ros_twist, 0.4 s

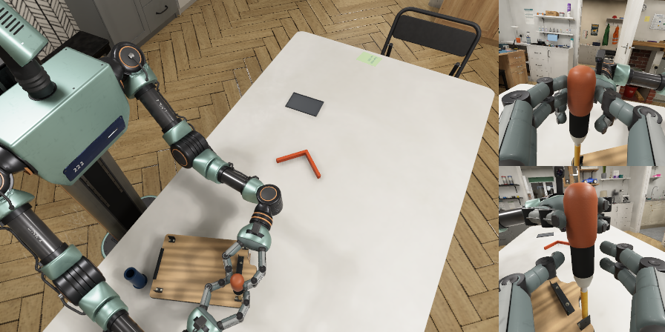R 661 -114 218, 19 98 -3, 98 -19 -1, 43, tips 0 -30 145, 12 30 147, -12 30 146. L 663 -100 265, 16 -99 1, -99 -16 4, 27, tips 0 22 144, 12 -23 146, -12 -23 146. Base. Camera 833 -250 1088, -32 46 -83, 86 51 -5

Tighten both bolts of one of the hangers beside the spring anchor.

right_twist: {linear: {x: -0.021, y: -0.009, z: -0.007}, angular: {x: 0.00, y: 0.03, z: 0.00}}
right_gripper: {position: 0.044}
right_thumb: {thumb_x: 0.000, thumb_y: 0.000, thumb_z: 0.000}
right_index: {index_x: 0.000, index_y: 0.000, index_z: 0.000}
right_middle: {middle_x: 0.000, middle_y: 0.000, middle_z: 0.000}
left_twist: {linear: {x: -0.023, y: -0.010, z: -0.007}, angular: {x: 0.00, y: 0.00, z: 0.00}}
left_gripper: {position: 0.012}
left_thumb: {thumb_x: 0.000, thumb_y: 0.000, thumb_z: 0.000}
left_index: {index_x: 0.000, index_y: 0.000, index_z: 0.000}
left_middle: {middle_x: 0.000, middle_y: 0.000, middle_z: 0.000}
cmd_vel: {linear: {x: 0.000, y: 0.000}, angular: {z: 0.000}}
